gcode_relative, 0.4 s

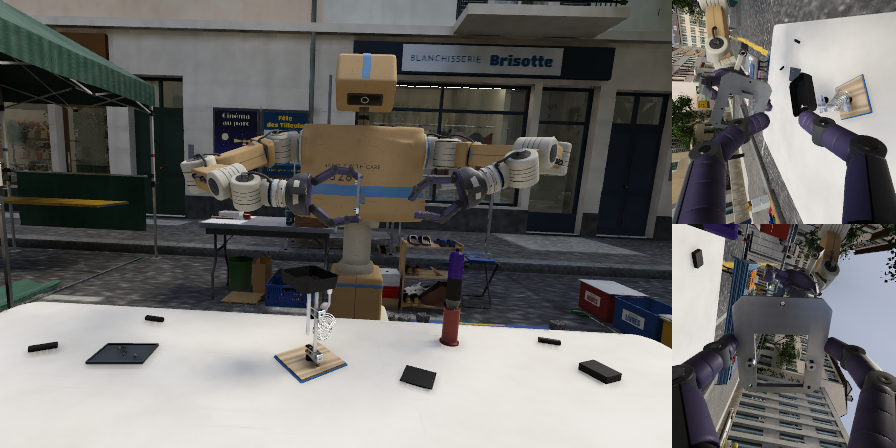R 446 -23 365, 0 100 0, -26 0 97, 76, tips 0 -49 146, 0 43 147. L 411 119 349, -1 -92 -39, -19 38 -90, 25, tips 0 21 146, 0 -21 147. Base. Camera 1177 -36 409, -99 -3 -14, -4 100 4

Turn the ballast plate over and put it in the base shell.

T1 G91 G1 X0.5 Y0.2 Z-0.5 A0.5 B-0.1 C0.0 S61.0
T2 G91 G1 X8.9 Y-30.8 Z3.7 A-7.7 B25.8 C6.2 S25.9
